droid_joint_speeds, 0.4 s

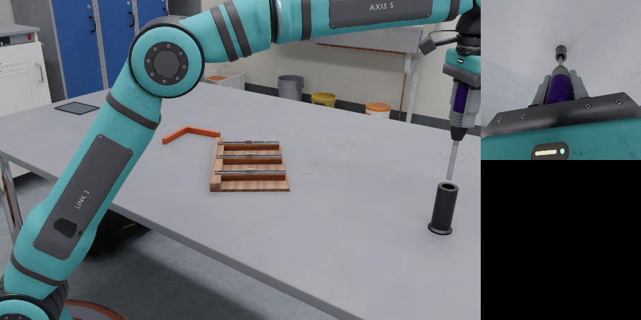R joints 27 28 56 0 95 0, 832 -397 248, 0 -1 -100, 45 89 -1, 35. Base. Camera 40 -858 526, 49 77 -41, 84 -54 -1

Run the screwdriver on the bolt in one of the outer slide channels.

[-0.11, -0.32, 0.48, 0.00, -0.17, -0.37, 1.00, 0.000, 0.000, 0.000]
